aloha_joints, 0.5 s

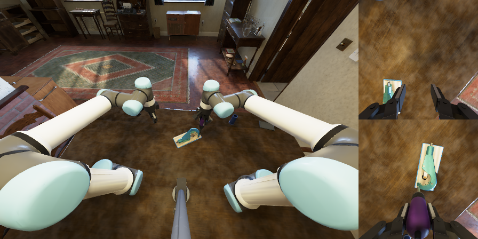R joints 23 -3 113 109 90 73, 412 -123 214, -1 -1 -100, 77 64 -1, 35. L joints 11 -13 120 107 90 -45, 408 216 221, 1 0 -100, 83 56 1, 50. Camera -85 5 857, 61 4 -79, 6 -100 0
[0.192, -0.224, 2.094, 1.873, 1.568, -0.779, 0.59, 0.408, -0.060, 1.976, 1.906, 1.573, 1.279, 0.41]

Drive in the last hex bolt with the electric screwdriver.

[0.189, -0.226, 2.095, 1.873, 1.563, -0.782, 0.59, 0.405, -0.058, 1.985, 1.918, 1.573, 1.278, 0.01]
